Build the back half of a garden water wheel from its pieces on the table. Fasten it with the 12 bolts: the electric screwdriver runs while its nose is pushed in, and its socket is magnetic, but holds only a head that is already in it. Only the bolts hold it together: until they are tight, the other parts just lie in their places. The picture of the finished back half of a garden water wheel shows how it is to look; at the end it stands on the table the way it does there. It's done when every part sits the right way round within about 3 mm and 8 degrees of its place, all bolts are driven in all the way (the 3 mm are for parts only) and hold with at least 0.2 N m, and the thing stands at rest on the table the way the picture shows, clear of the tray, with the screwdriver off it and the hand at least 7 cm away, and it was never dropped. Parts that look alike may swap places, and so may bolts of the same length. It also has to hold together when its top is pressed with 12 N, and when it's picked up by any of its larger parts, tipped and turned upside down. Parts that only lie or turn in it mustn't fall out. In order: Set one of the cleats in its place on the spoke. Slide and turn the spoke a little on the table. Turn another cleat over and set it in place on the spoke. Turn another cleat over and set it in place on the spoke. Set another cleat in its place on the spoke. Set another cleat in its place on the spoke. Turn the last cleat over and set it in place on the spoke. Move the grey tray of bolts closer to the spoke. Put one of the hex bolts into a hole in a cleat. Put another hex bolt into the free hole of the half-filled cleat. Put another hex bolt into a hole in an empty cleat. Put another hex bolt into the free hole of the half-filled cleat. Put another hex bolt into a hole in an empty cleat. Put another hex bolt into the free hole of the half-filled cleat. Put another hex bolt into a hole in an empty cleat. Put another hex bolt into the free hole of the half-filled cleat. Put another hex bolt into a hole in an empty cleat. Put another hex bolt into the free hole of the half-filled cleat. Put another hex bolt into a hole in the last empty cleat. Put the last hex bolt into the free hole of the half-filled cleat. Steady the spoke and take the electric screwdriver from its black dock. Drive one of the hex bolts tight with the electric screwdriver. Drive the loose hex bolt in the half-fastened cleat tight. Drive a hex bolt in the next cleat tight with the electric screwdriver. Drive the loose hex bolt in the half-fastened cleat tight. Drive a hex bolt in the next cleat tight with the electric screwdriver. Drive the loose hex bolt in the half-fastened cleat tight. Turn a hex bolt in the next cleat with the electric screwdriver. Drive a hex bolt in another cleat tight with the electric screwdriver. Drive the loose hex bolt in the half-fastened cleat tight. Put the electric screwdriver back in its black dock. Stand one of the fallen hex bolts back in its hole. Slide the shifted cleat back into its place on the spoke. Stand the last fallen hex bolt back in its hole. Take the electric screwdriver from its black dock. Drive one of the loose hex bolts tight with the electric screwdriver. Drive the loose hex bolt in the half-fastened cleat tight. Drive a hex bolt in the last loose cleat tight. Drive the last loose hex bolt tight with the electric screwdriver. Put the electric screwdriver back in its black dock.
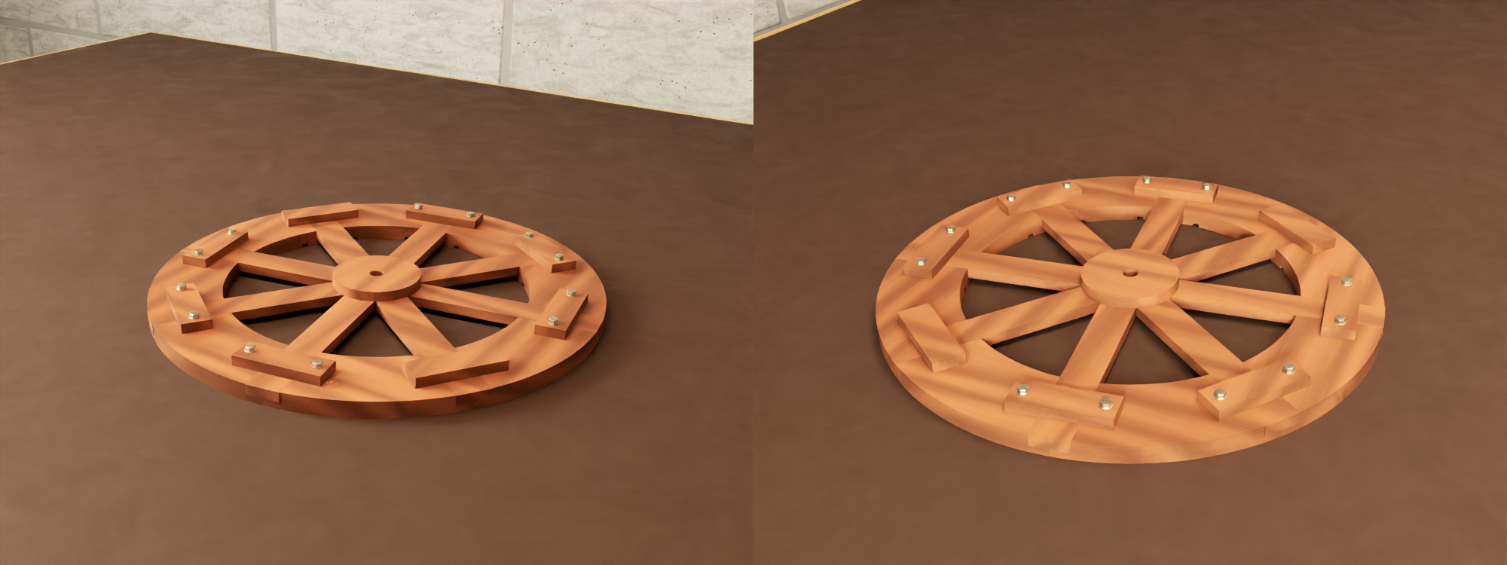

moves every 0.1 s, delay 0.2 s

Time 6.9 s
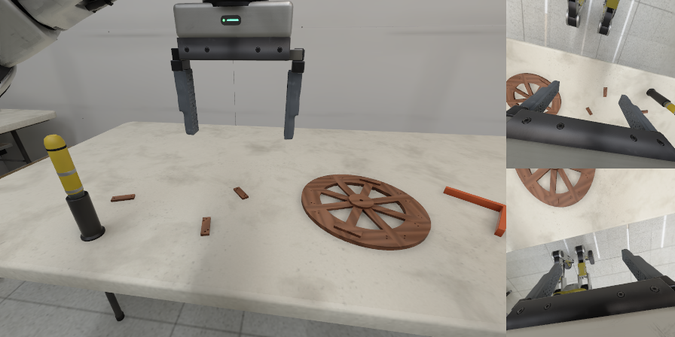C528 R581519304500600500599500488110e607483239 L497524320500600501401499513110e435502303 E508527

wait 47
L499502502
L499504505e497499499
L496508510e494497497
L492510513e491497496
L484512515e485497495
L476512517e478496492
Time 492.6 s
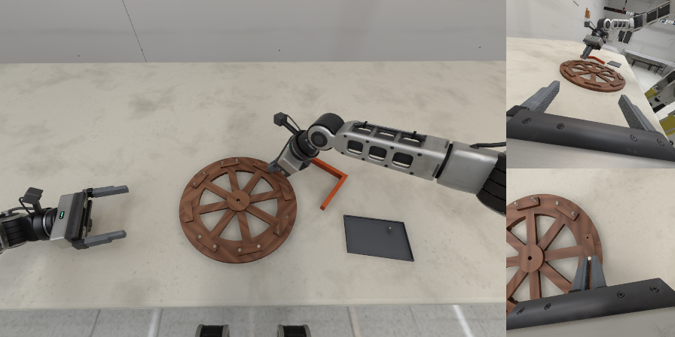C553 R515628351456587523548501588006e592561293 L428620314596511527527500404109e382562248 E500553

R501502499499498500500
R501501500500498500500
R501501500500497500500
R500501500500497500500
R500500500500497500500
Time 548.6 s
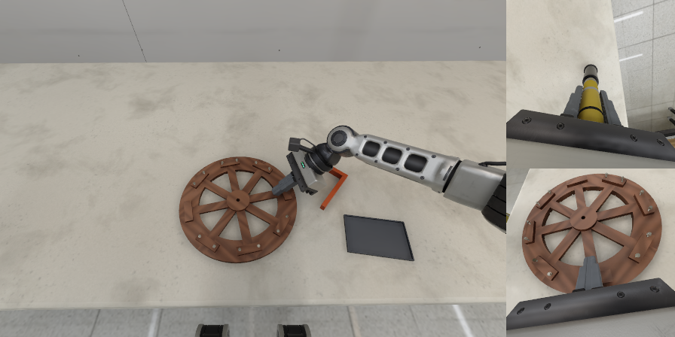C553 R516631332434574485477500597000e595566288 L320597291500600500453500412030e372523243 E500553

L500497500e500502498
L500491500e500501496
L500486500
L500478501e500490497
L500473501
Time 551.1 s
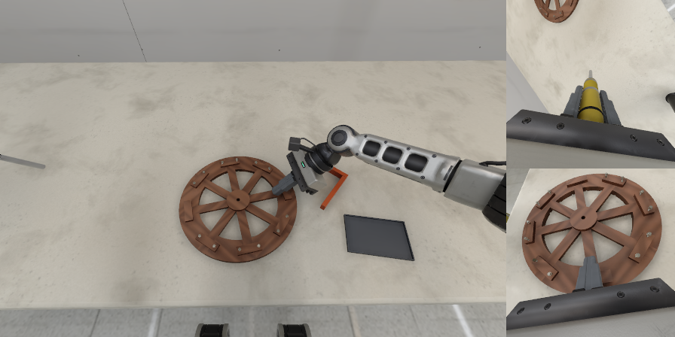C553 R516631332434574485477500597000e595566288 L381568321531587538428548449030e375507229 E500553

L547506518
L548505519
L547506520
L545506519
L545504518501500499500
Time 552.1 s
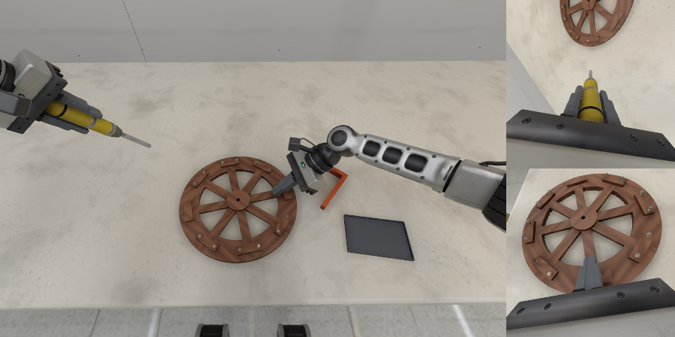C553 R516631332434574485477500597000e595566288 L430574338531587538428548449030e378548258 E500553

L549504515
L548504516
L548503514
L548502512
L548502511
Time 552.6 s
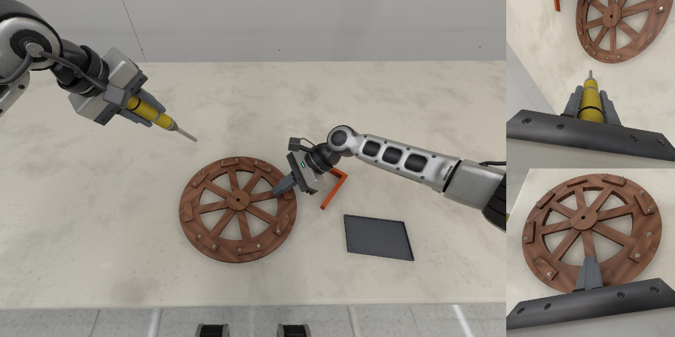C553 R516631332434574485477500597000e595566288 L460577347531587538428548450030e394559279 E500553

L548503512
L548505511499500501500
L549507509496500503500
L548507506492500506500
L546506504489501509500e555489529
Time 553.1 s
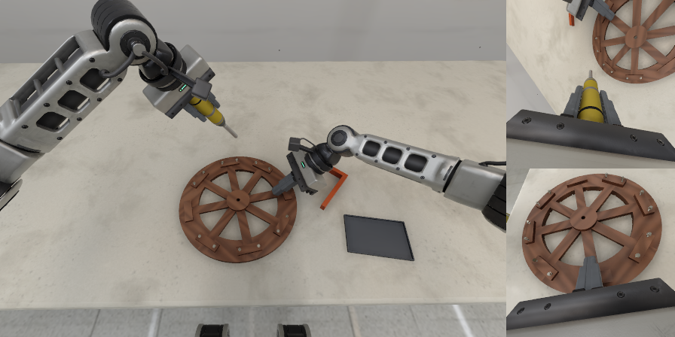C553 R516631332434574485477500597000e595566288 L487580352528590534427543447030e414561295 E500553

L544506501486501512500
L543508498484500514500
L537508497485500513500
L529508498488500510500
L519507499491500507500
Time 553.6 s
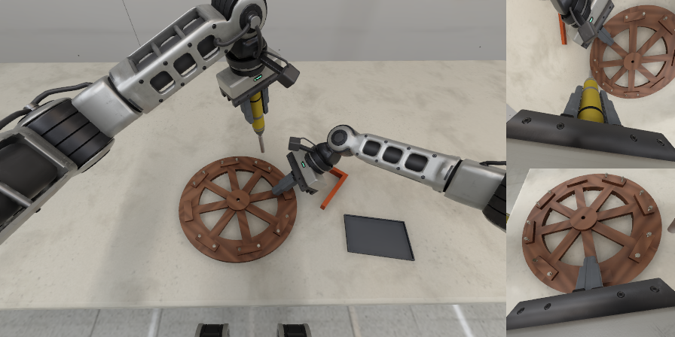C553 R516631332434574485477500597000e595566288 L509584352505600508420509441030e447550307 E500553

L511506499495500504500
L504505500498500502500
L501503500
L500501500
hold
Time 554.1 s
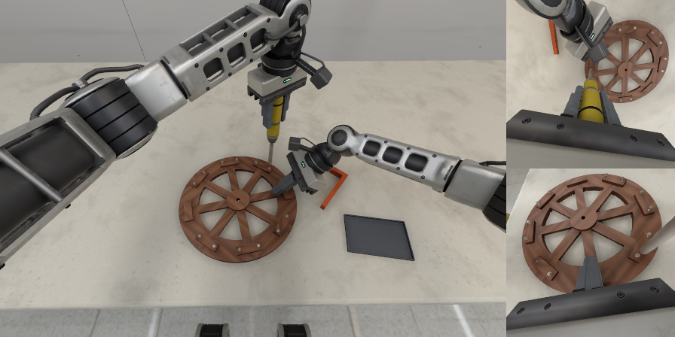C553 R516631332434574485477500597000e595566288 L514586351499600501420500440030e458546308 E500553

hold
L500500501
hold
hold
hold
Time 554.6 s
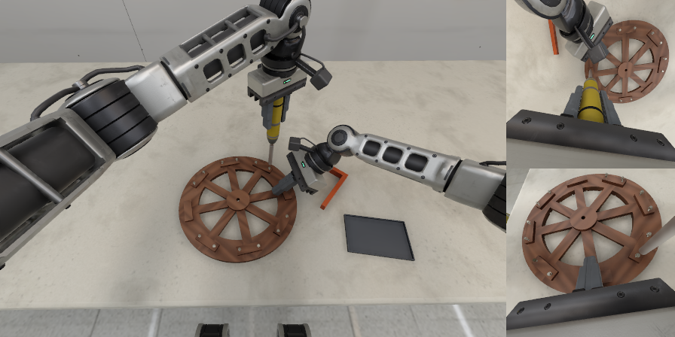C553 R516631332434574485477500597000e595566288 L514586351500600501420500440030e458547308 E500553

hold
hold
hold
hold
hold
hold
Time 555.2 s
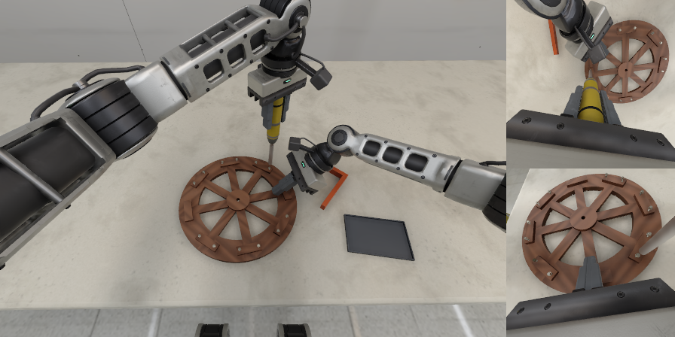C553 R516631332434574485477500597000e595566288 L514586351500600501420500440030e458547308 E500553

hold
hold
hold
hold
hold
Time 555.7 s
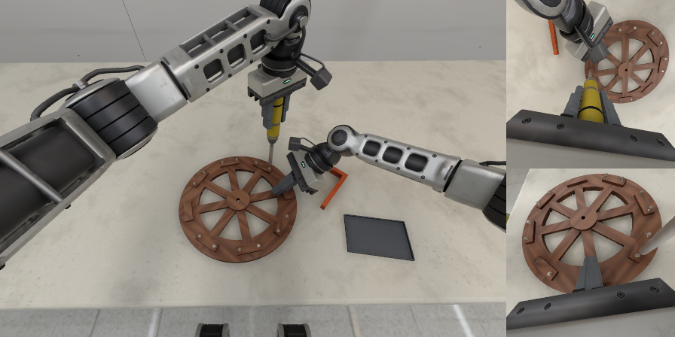C553 R516631332434574485477500597000e595566288 L514586351500600501420500440030e458547308 E500553

hold
hold
hold
hold
hold
hold
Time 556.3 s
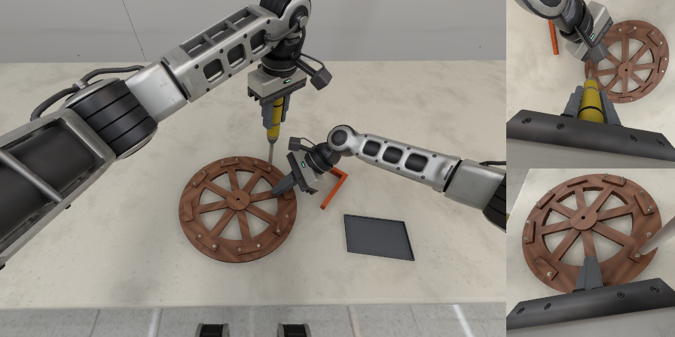C553 R516631332434574485477500597000e595566288 L514586351500600501420500440030e458547308 E500553

hold
hold
hold
hold
hold
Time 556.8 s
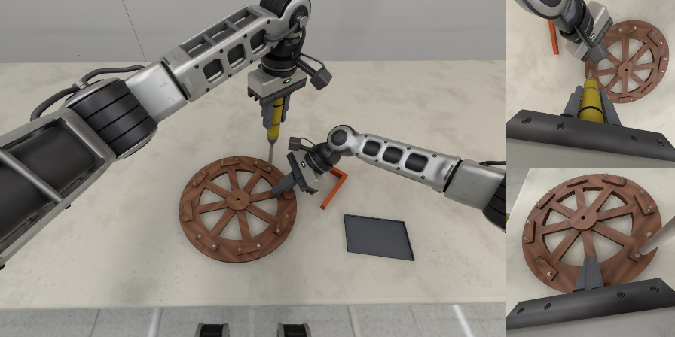C553 R516631332434574485477500597000e595566288 L514586351500600501420500440030e458547308 E500553

hold
hold
hold
hold
hold
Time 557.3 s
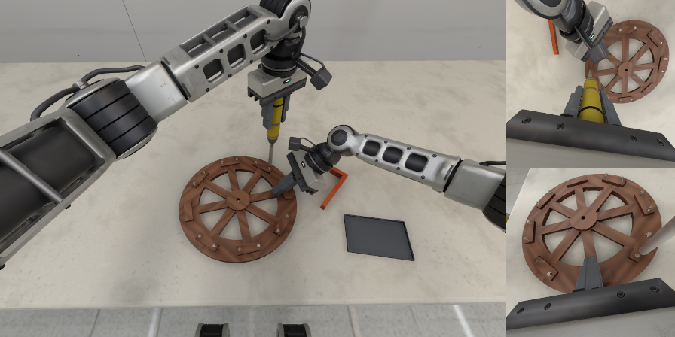C553 R516631332434574485477500597000e595566288 L514586351500600501420500440030e458547308 E500553

hold
hold
hold
hold
hold
hold
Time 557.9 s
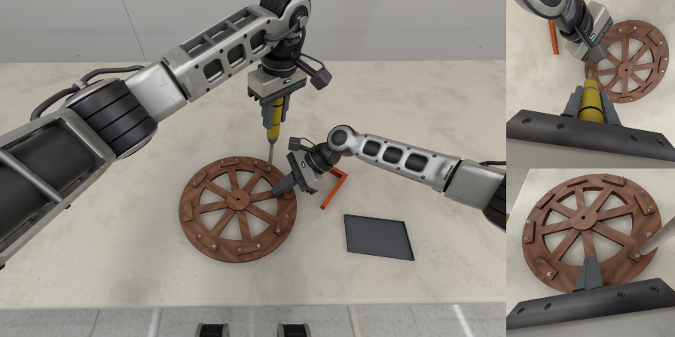C553 R516631332434574485477500597000e595566288 L514586351500600501420500440030e458547308 E500553

hold
hold
hold
hold
hold
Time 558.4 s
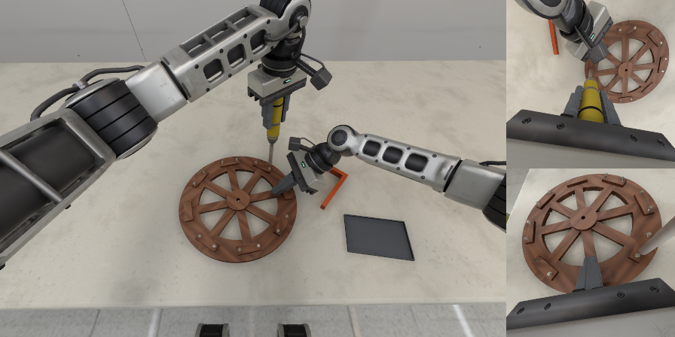C553 R516631332434574485477500597000e595566288 L514586351500600501420500440030e458547308 E500553

hold
hold
hold
hold
hold
